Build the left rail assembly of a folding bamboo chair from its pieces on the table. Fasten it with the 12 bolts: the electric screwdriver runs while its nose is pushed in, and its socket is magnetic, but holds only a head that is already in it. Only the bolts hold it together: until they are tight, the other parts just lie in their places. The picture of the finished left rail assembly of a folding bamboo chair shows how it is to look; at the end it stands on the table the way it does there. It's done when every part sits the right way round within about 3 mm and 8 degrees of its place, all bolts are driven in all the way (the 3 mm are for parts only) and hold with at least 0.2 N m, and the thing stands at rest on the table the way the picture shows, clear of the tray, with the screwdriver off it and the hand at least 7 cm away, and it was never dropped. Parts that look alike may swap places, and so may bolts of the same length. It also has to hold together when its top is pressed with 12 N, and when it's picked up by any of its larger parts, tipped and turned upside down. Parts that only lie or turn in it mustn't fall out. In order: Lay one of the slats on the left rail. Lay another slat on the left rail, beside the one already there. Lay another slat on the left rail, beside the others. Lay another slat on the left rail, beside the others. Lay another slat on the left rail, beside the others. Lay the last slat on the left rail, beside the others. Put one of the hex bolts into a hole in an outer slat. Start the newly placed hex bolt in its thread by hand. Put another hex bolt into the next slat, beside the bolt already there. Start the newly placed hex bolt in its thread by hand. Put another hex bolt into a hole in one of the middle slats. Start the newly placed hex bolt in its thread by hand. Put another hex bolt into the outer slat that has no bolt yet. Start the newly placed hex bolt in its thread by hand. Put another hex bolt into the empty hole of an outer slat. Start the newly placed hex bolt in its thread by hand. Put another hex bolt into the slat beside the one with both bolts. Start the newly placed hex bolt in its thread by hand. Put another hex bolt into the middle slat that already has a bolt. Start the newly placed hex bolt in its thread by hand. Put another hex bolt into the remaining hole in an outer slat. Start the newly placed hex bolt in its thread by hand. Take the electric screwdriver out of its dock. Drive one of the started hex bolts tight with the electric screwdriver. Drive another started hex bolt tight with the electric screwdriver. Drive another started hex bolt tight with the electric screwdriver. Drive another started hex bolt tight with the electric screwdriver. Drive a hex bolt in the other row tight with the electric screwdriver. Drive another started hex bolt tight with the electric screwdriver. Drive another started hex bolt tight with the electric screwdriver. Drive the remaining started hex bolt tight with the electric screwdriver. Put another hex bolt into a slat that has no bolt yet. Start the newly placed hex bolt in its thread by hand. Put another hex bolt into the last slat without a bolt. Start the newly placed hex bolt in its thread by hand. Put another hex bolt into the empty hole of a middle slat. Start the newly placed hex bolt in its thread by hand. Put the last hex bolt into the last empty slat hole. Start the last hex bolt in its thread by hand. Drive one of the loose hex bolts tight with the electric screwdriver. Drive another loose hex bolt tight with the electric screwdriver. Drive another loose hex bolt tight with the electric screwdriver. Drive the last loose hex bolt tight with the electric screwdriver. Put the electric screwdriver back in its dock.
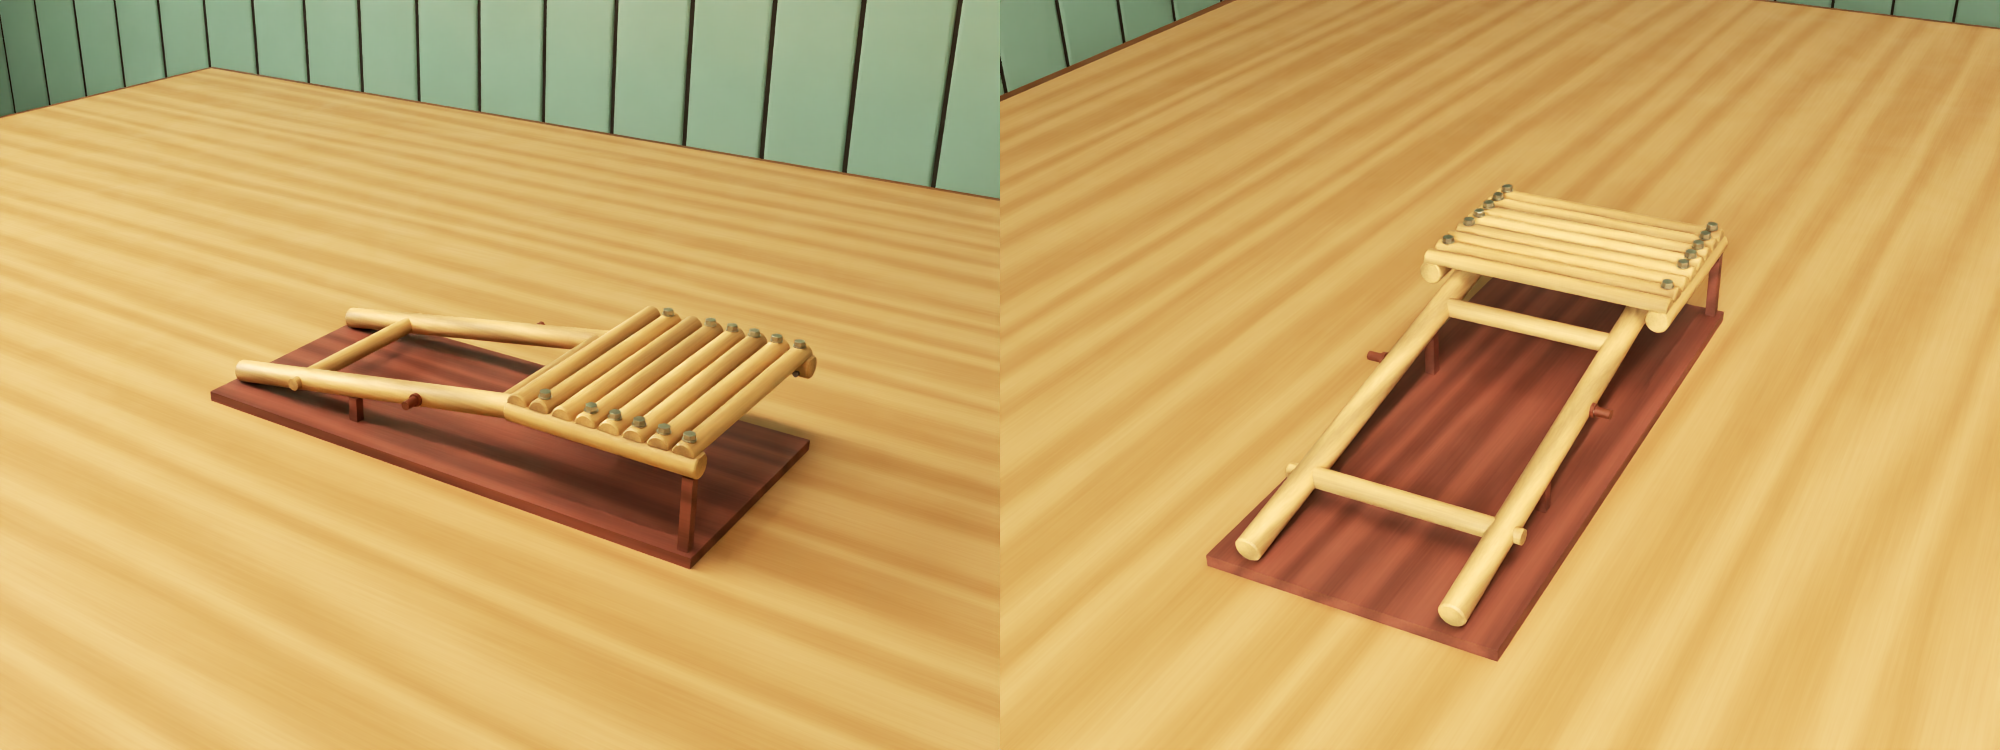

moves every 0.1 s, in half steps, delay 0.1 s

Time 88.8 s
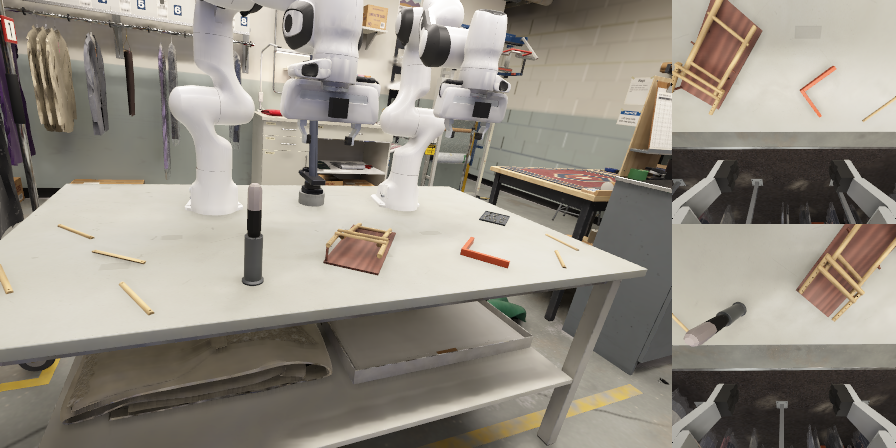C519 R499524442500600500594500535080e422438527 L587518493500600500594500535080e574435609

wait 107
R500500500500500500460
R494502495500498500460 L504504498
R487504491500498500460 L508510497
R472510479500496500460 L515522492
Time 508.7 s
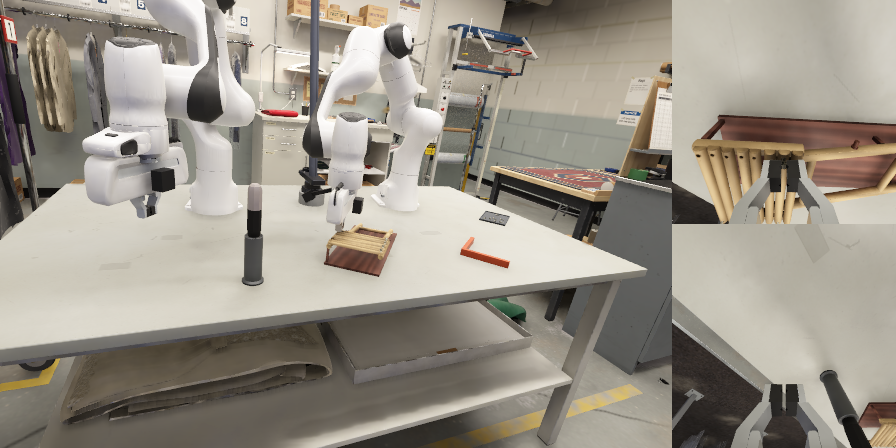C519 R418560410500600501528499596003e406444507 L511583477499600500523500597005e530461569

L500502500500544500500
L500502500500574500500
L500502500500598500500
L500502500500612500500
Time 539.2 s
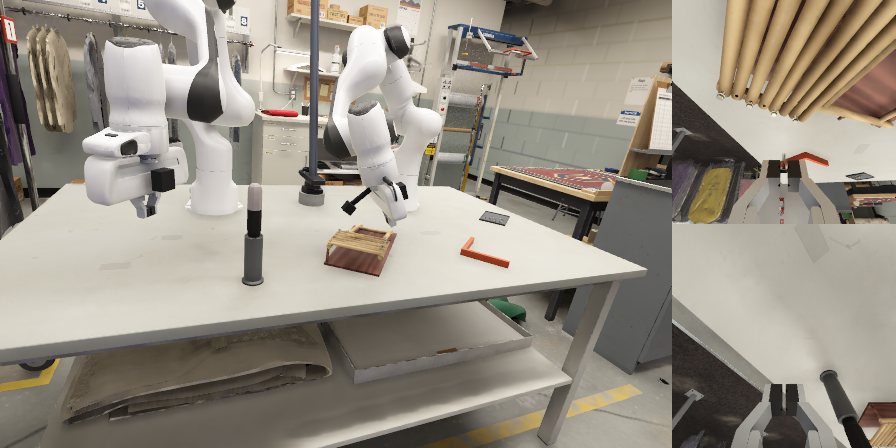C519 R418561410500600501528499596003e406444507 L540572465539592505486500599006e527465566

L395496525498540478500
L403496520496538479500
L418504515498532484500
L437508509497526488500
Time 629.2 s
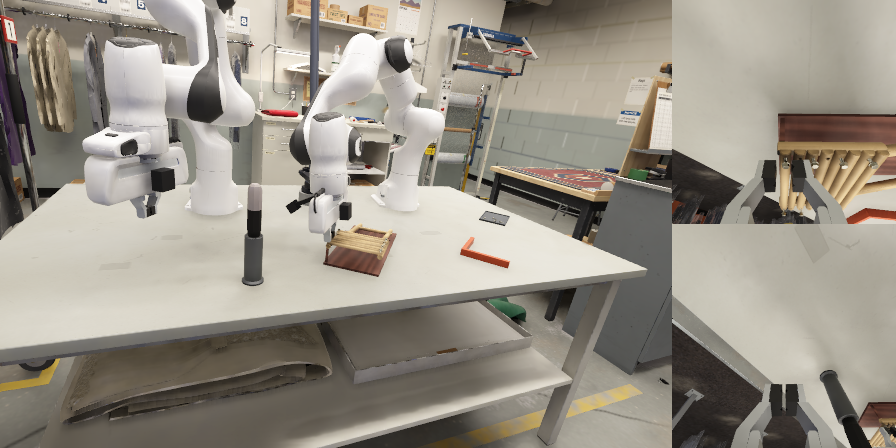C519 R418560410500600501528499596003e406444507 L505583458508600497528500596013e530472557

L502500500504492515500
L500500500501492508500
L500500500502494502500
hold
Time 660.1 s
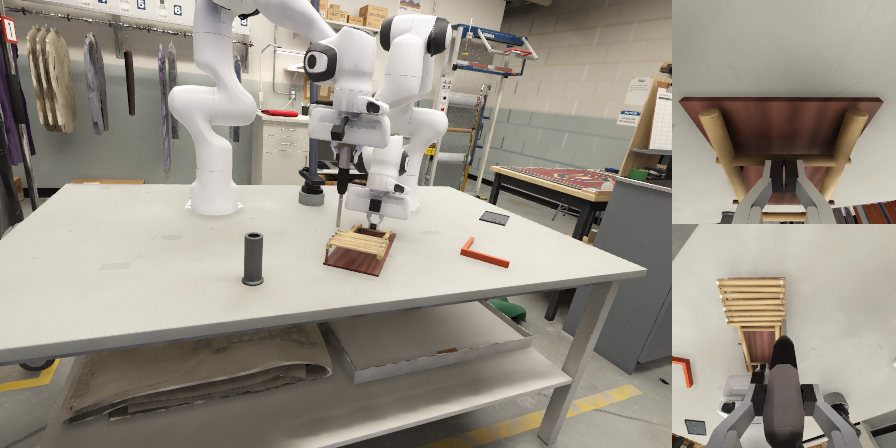C519 R510538477500600502404499529028e422437540 L539594514492597478596501471002e557450564

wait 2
R502502498
R504508496
R504512496
R502514498
R500516500
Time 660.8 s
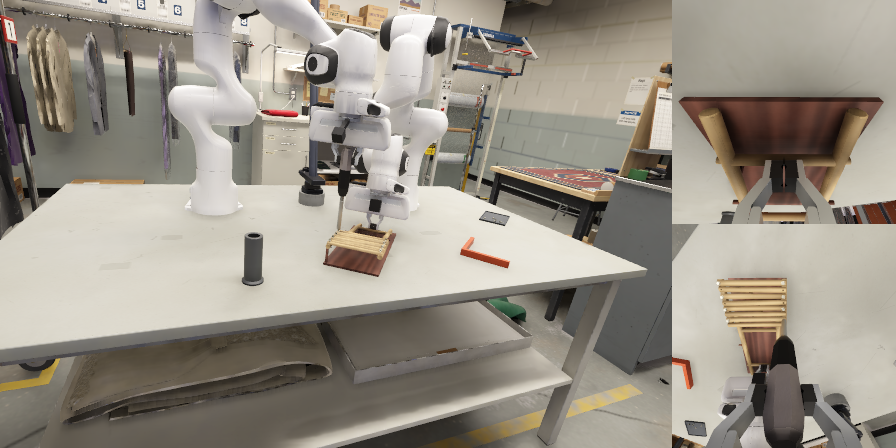C519 R511539476500600502404499529028e423437538 L539594514492597478596501471002e557450564

R498516502
hold
hold
R498508500
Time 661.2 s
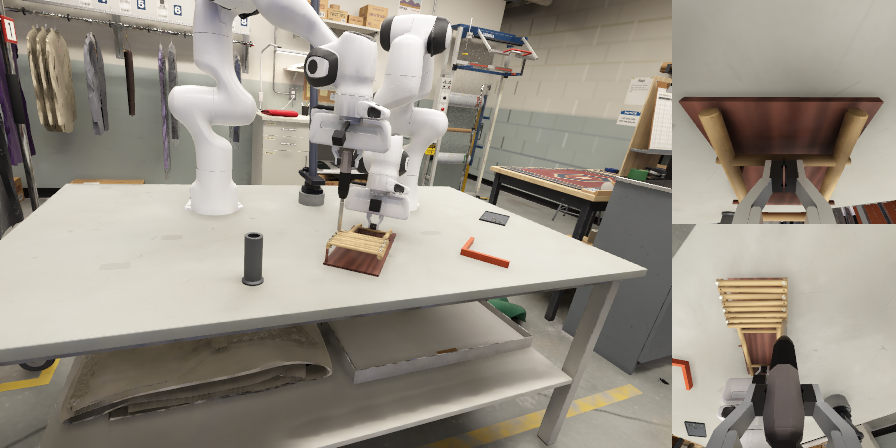C519 R511540476500600502404499529028e423437537 L539594514492597478596501471002e557450564

R498512500
hold
hold
R498512502
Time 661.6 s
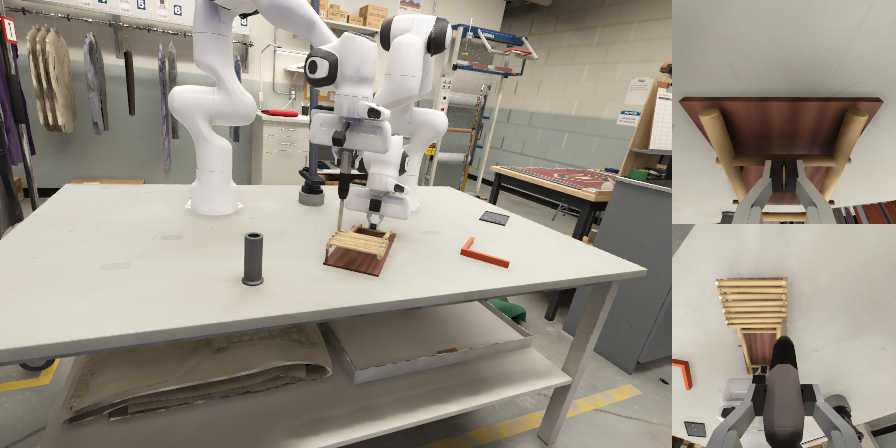C519 R511541476500600502404499529028e423437537 L539594514492597478596501471002e557450564

hold
hold
hold
hold
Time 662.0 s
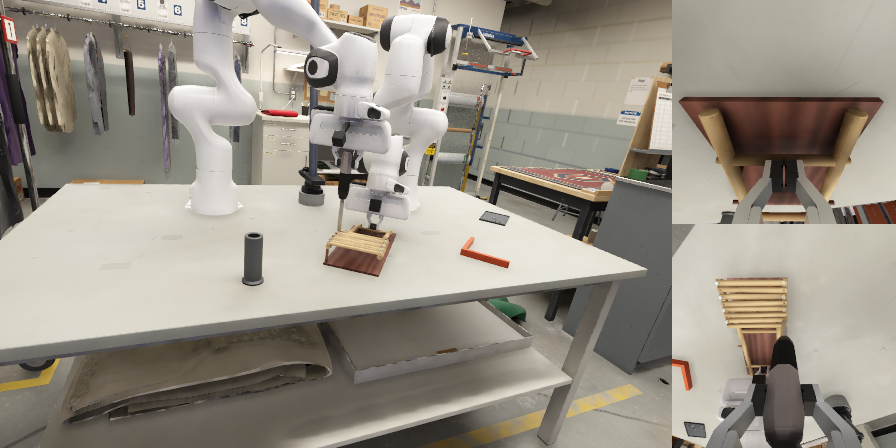C519 R511541476500600502404499529028e423437537 L539594514492597478596501471002e557450564

hold
hold
hold
hold
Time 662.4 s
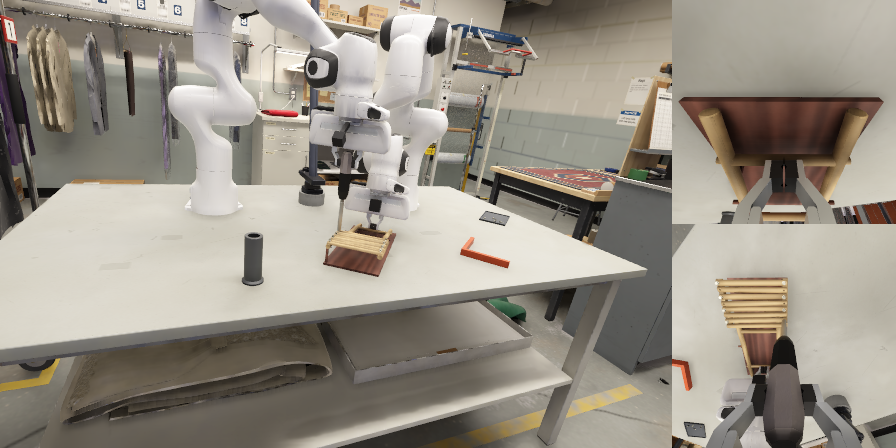C519 R511541476500600502404499529028e423437537 L539594514492597478596501471002e557450564

hold
hold
hold
R498510500
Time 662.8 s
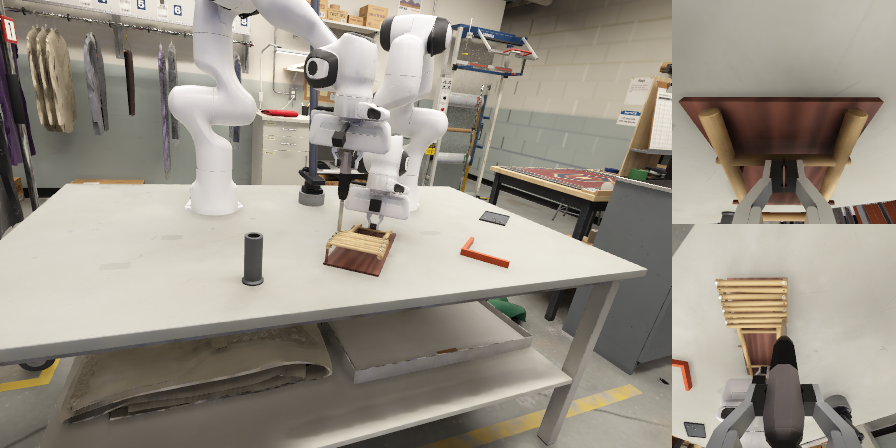C519 R511541476500600502404499529028e423437537 L539594514492597478596501471002e557450564

hold
R498512500
hold
hold
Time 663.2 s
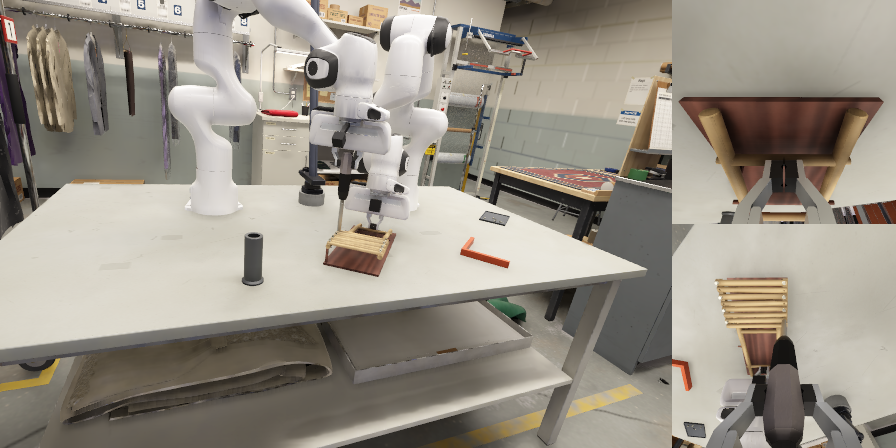C519 R511541476500600502404499529028e423437536 L539594514492597478596501471002e557450564

hold
hold
hold
hold
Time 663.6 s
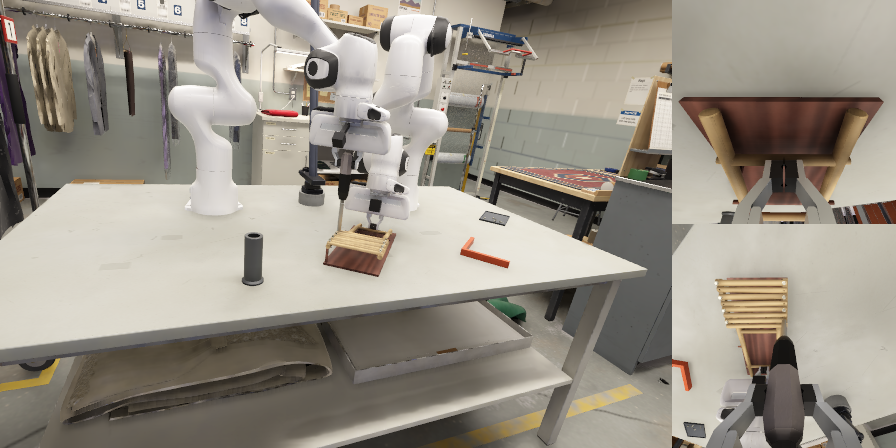C519 R511541476500600502404499529028e423437536 L539594514492597478596501471002e557450564

R498512502
hold
hold
hold
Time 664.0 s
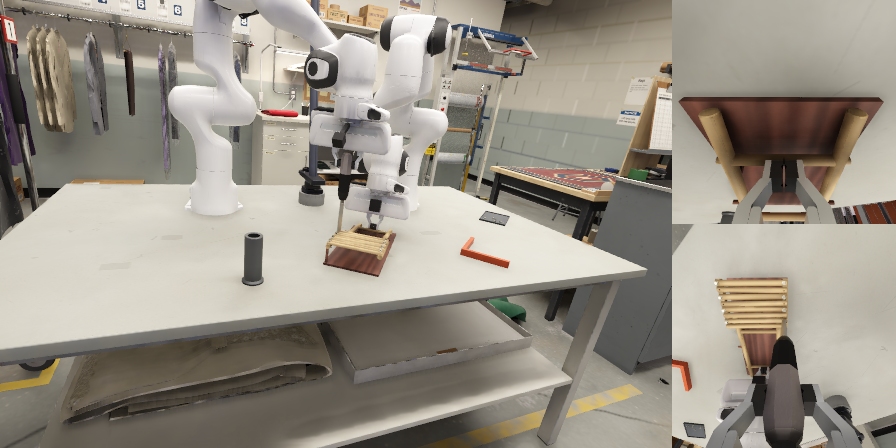C519 R511541476500600502404499529028e423437536 L539594514492597478596501471002e557450564

hold
hold
hold
R496512500
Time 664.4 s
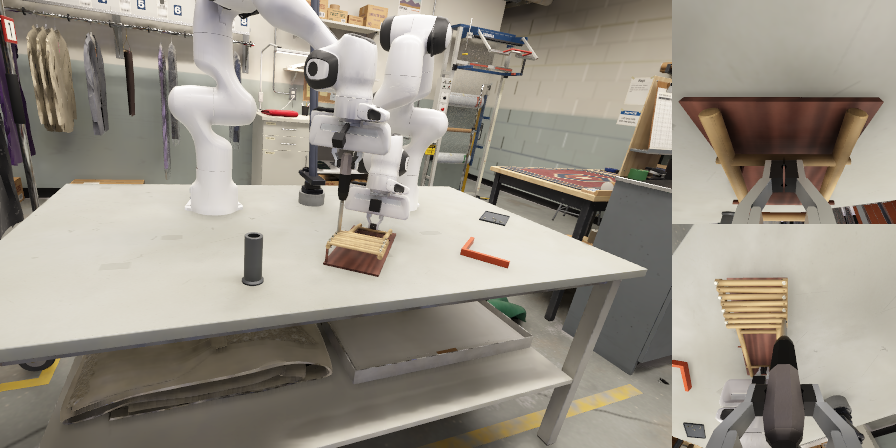C519 R511541476500600502404499529028e423437536 L539594514492597478596501471002e557450564

hold
hold
hold
hold
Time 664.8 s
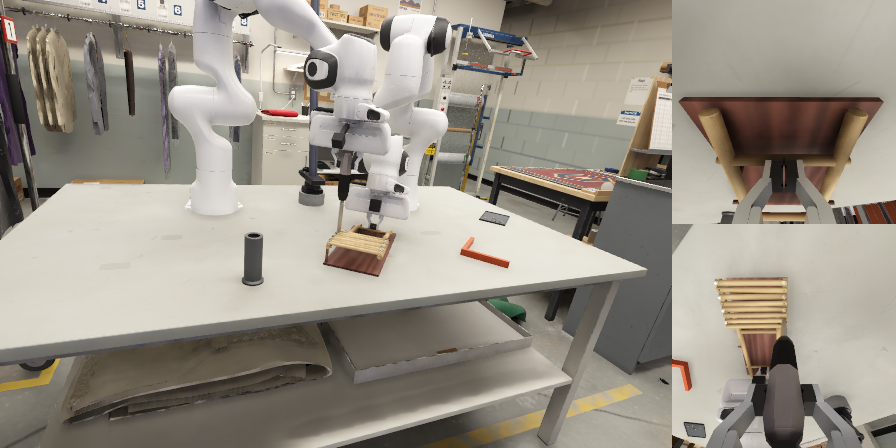C519 R511542476500600503404499529028e423437536 L539594514492597478596501471002e557450564

hold
hold
hold
hold
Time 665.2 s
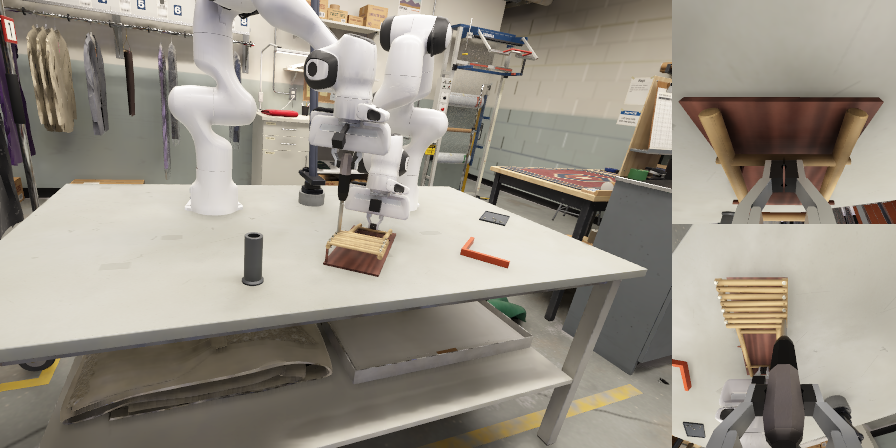C519 R511542476500600503404499529028e423437536 L539594514492597478596501471002e557450564

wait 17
R498510500
R498508500
R498504500
R498500502
R498496502
R498494502
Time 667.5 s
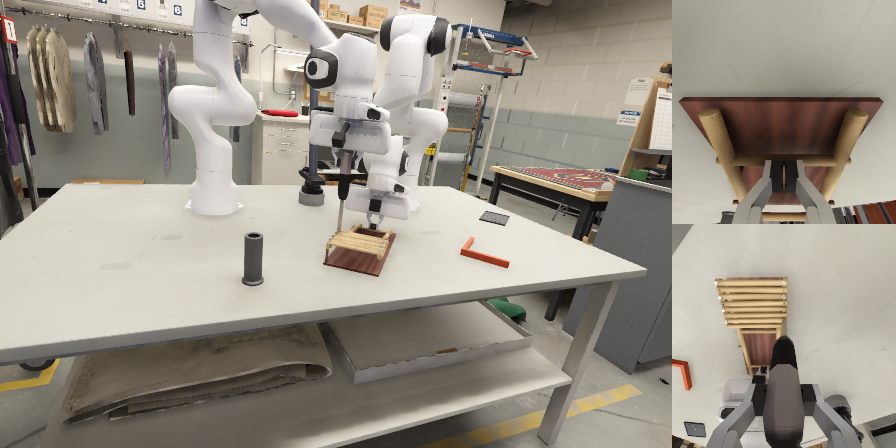C519 R511541476500600503404499529028e423437536 L539594514492597478596501471002e557450564

R500490502
R500484500
R498480498
R495484491
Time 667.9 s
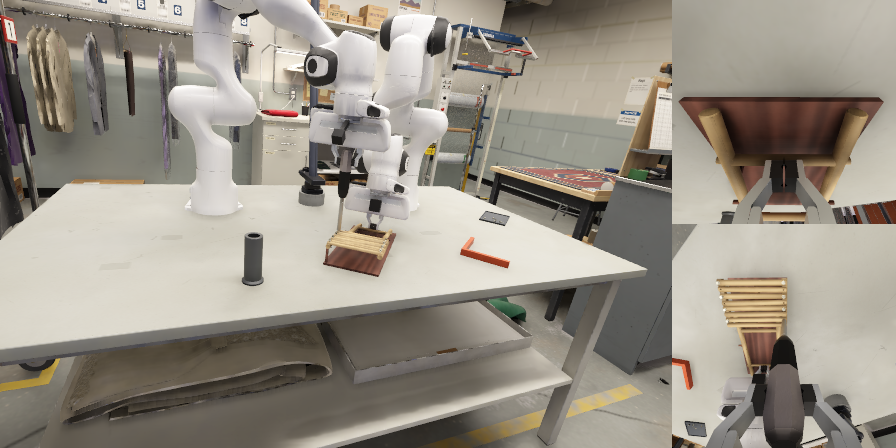C519 R511540477500600502404499529028e423437538 L539594514492597478596501471002e557450564

R493488487
R494492483
R492496483
R492500483
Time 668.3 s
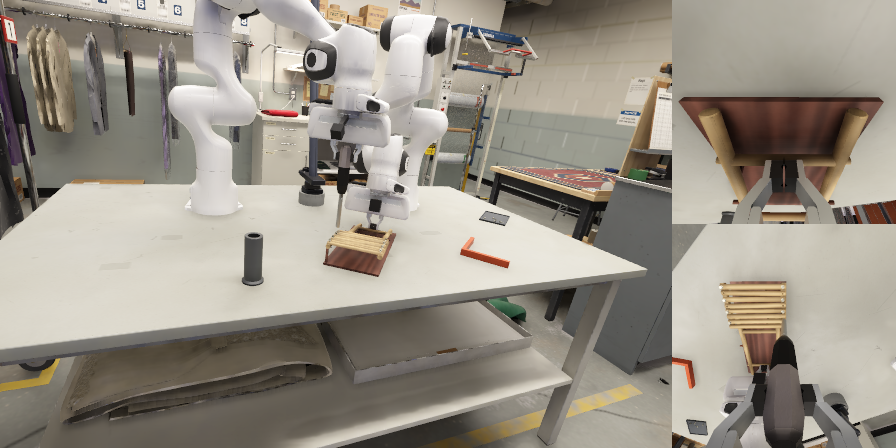C519 R510537474500600502404499529028e422437538 L539594514492597478596501471002e557450564

R494502483
R496502485
hold
hold
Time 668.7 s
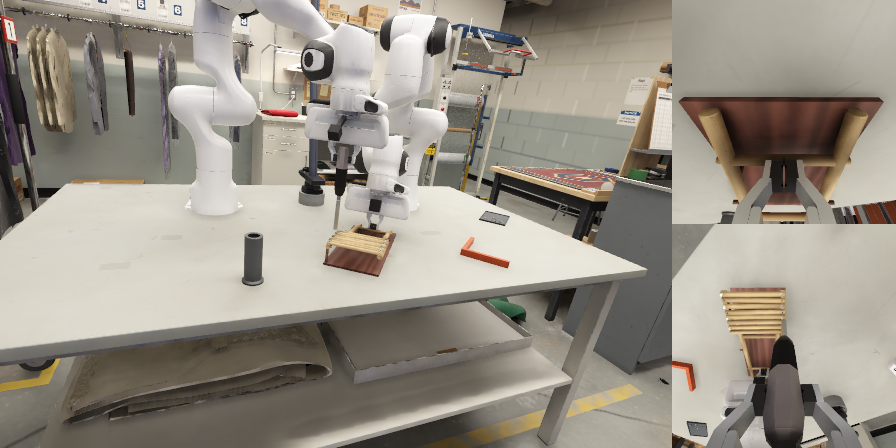C519 R508537471500600502404499529028e422437537 L539594514492597478596501471002e557450564

hold
R500500500
hold
hold
hold
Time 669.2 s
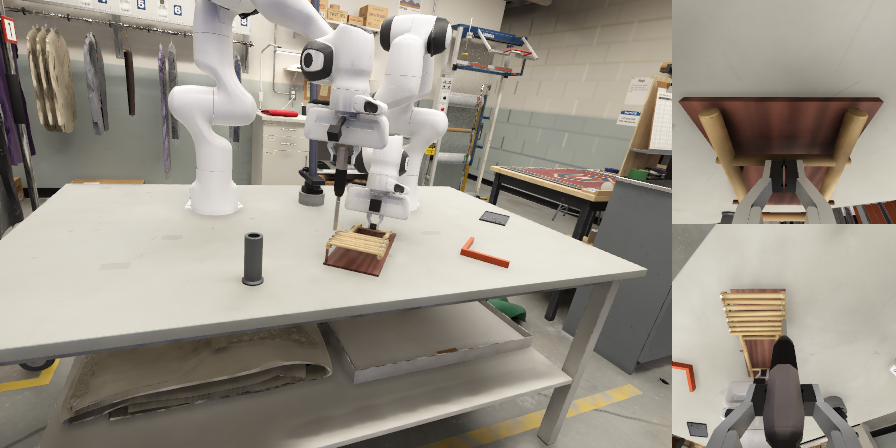C519 R508537471500600502404499529028e422437537 L539594514492597478596501471002e557450564

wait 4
R502500498
R504504498
R504510500
R504514500
R502514500
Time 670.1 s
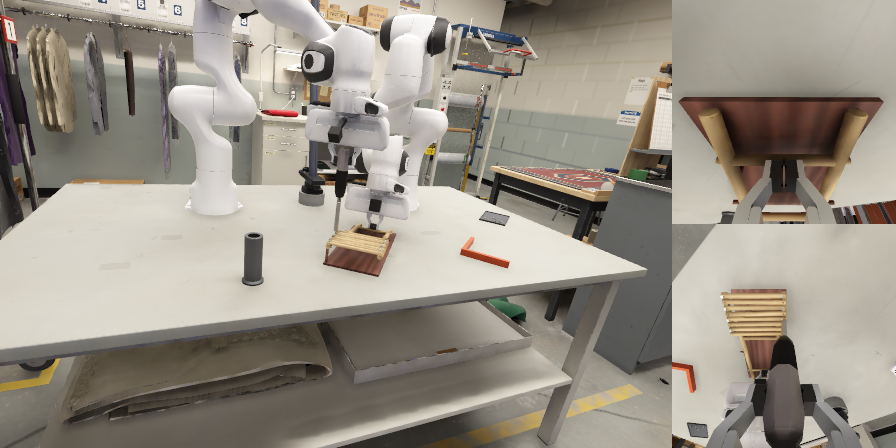C519 R509538470500600502404499529028e423437535 L539594514492597478596501471002e557450564

R500514500
R498514500
hold
R498508502
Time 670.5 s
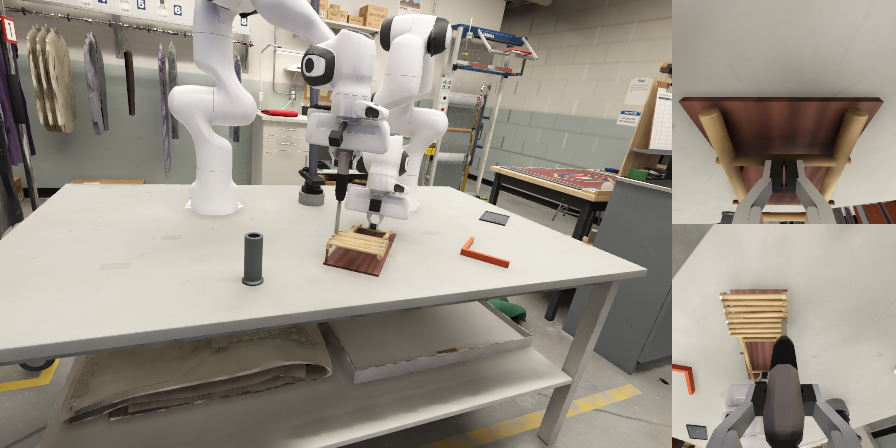C519 R509540470500600502404499529028e423437534 L539594514492597478596501471002e557450564

R498510502
hold
R500510500
R500512500
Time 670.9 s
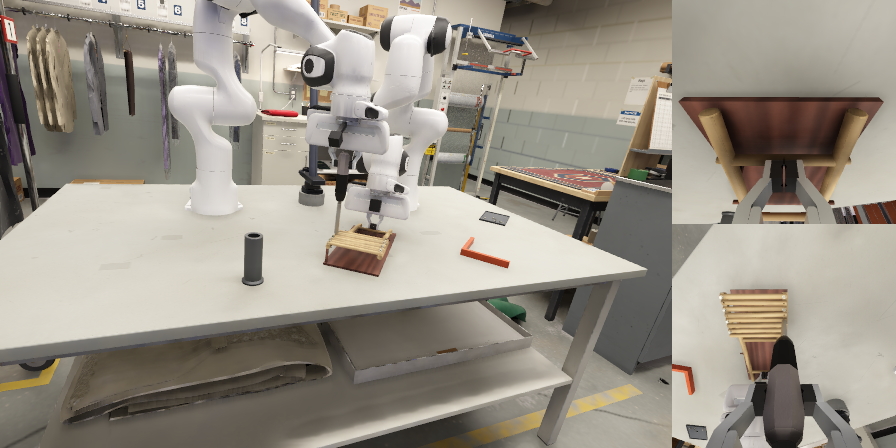C519 R509540470500600502404499529028e423437534 L539594514492597478596501471002e557450564

hold
R498510502
hold
hold
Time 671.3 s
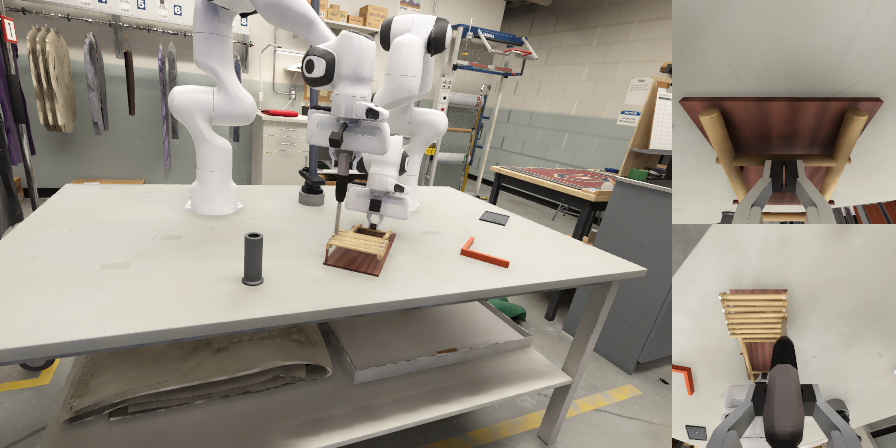C519 R509541470499600502404499529028e423437533 L539594514492597478596501471002e557450564

hold
hold
hold
hold
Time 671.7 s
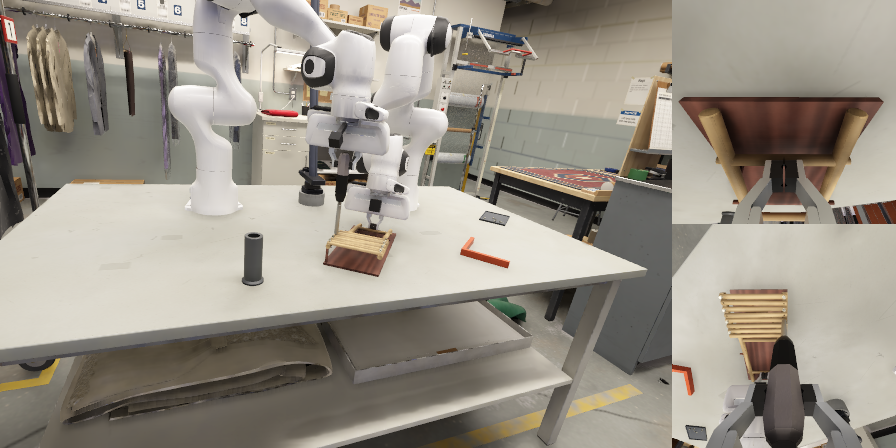C519 R509541470499600502404499529028e423437534 L539594514492597478596501471002e557450564

hold
hold
hold
hold
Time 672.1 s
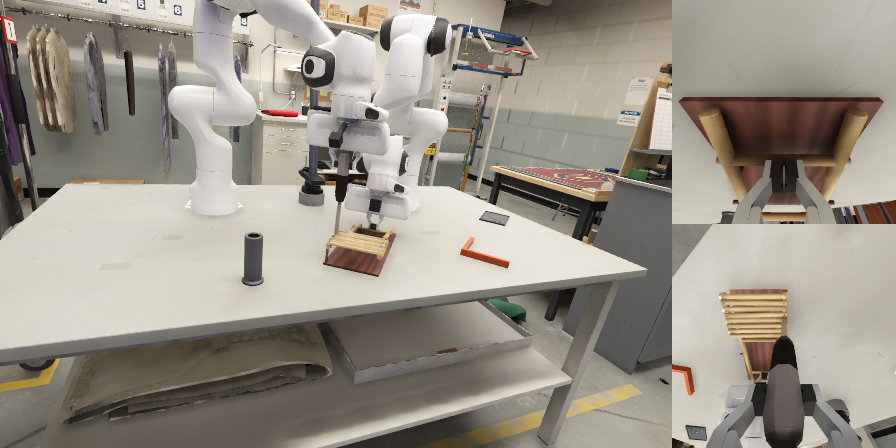C519 R509541470500600502404499529028e423437534 L539594514492597478596501471002e557450564

R498510502
hold
R498512500
hold
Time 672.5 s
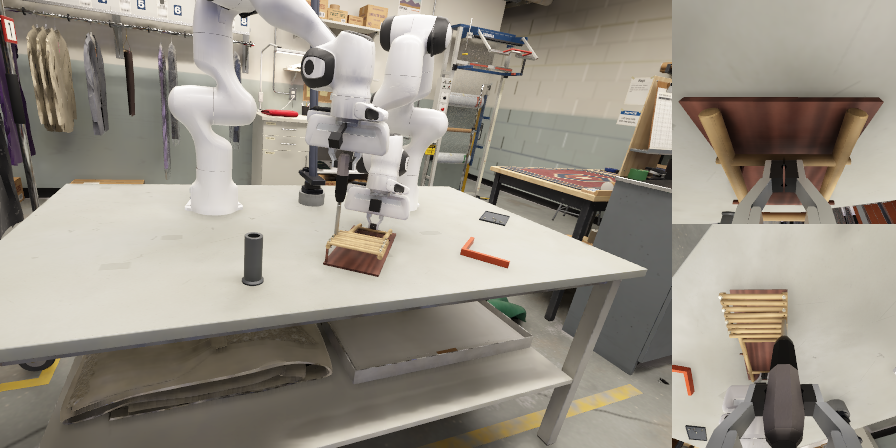C519 R509541470500600502404499529028e423437534 L539594514492597478596501471002e557450564

hold
hold
R498512502
hold
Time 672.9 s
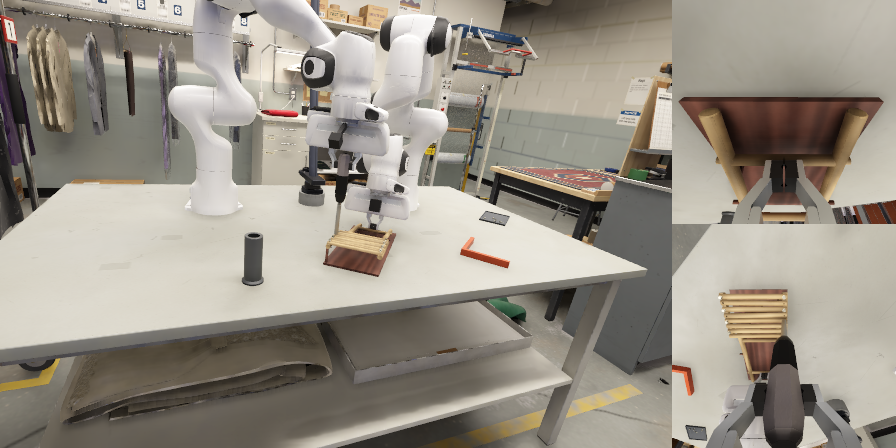C519 R509541470500600502404499529028e423437533 L539594514492597478596501471002e557450564

hold
hold
R498512502
hold
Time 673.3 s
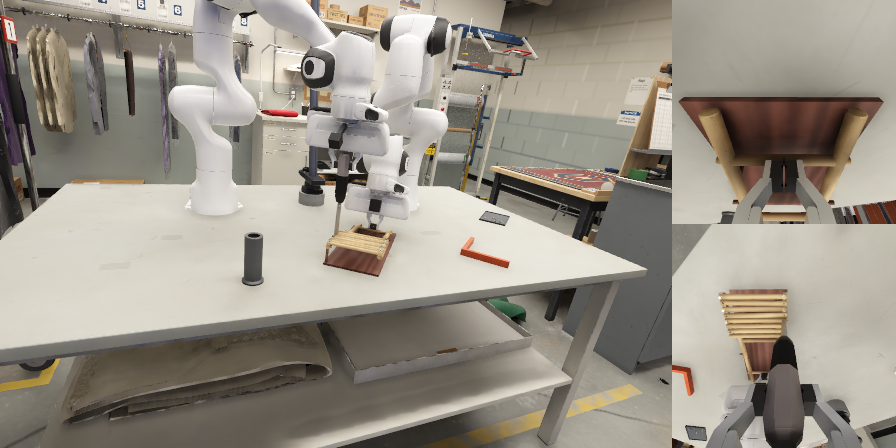C519 R509541470500600502404499529028e423437533 L539594514492597478596501471002e557450564

hold
R498514502
hold
R498512502
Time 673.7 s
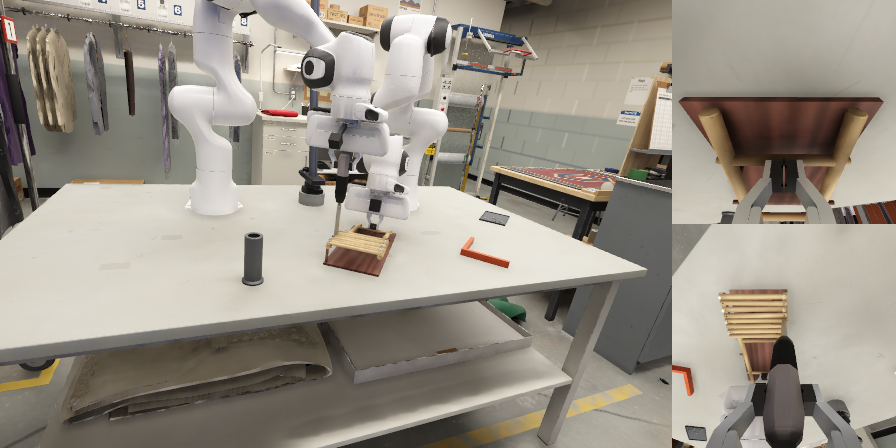C519 R509541470500600502404499529028e423438533 L539594514492597478596501471002e557450564

hold
hold
R498512500
hold
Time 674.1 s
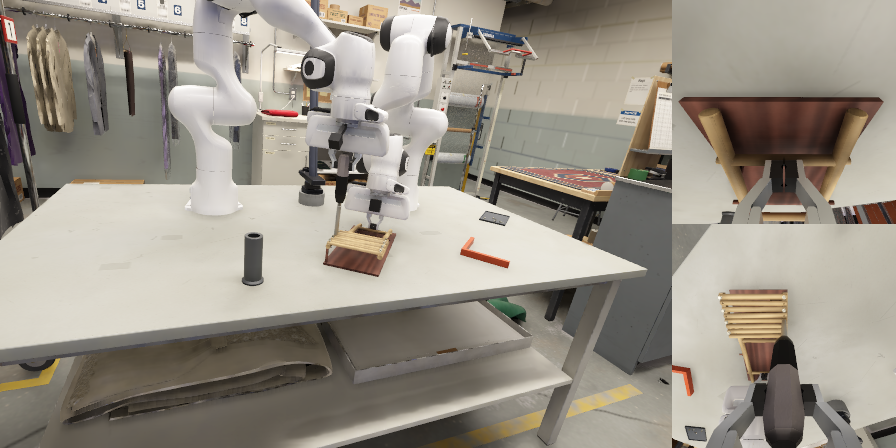C519 R509542470500600502404499529028e423438533 L539594514492597478596501471002e557450564

hold
R498514502
hold
R498512502
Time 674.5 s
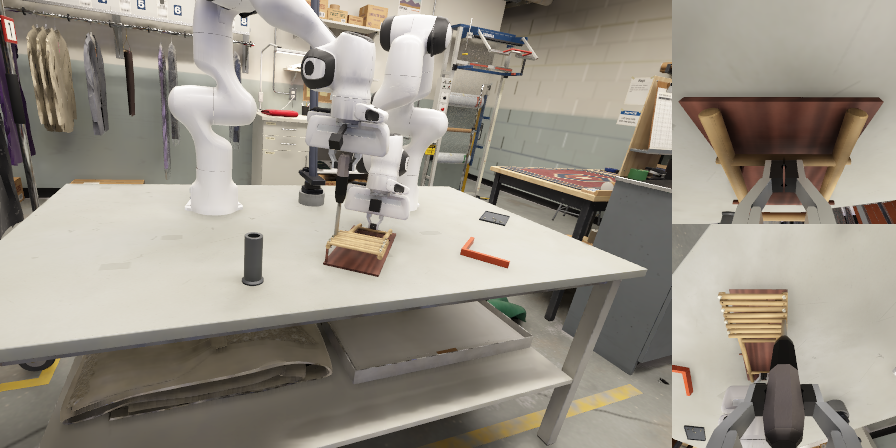C519 R509542470499600502404499529028e424438533 L539594514492597478596501471002e557450564

hold
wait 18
R498510502
R498508502
R498506502
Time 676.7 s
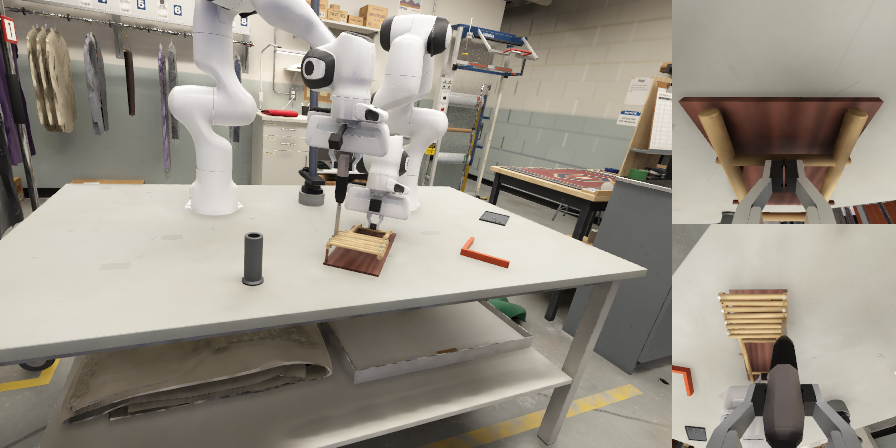C519 R509542470499600502404499529028e423438533 L539594514492597478596501471002e557450564

R498500502
R496496504
R498492502
R498490502
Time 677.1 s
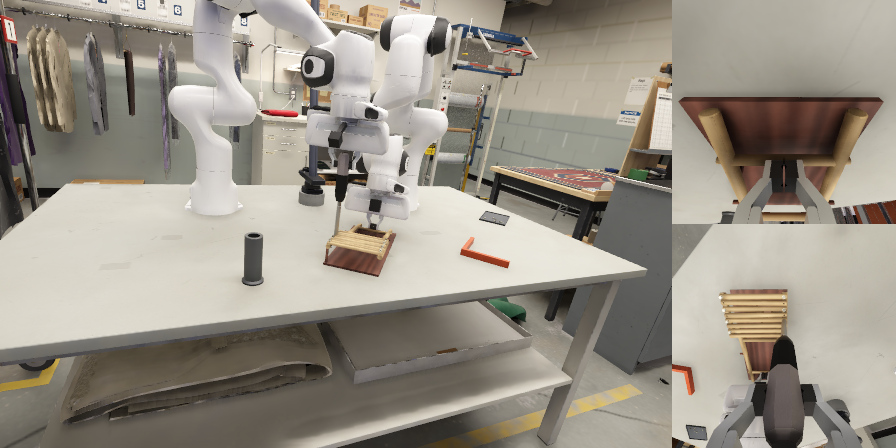C519 R509541470500600502404500529028e423437534 L539594514492597478596501471002e557450564

R500484498
R499482494
R497486490
R496490485
